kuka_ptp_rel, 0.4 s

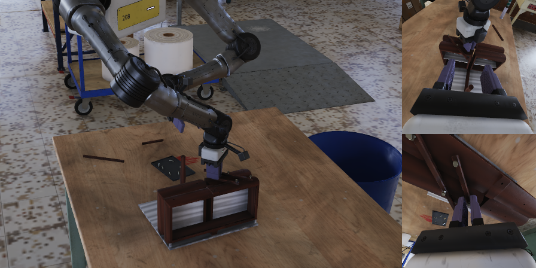R joints 69 24 -116 89 68 -56 -115, 458 -110 181, 0 1 -100, 20 -98 -1, 10. L joints 44 21 -117 118 -39 -83 -83, 312 -29 273, 83 -43 -36, -46 -89 0, 54. Torso joints 583. Base. Camera 1321 -1507 1174, -49 74 -46, 83 56 2

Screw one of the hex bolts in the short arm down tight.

R: PTP_REL {A1 4.01, A2 -2.31, A3 -6.71, A4 -0.21, A5 3.31, A6 4.70, A7 -46.57}
R: GRIP(0.0)
L: PTP_REL {A1 -0.06, A2 -0.03, A3 -0.04, A4 -0.23, A5 -0.09, A6 0.12, A7 0.14}
SET_torso({t1 1.3})
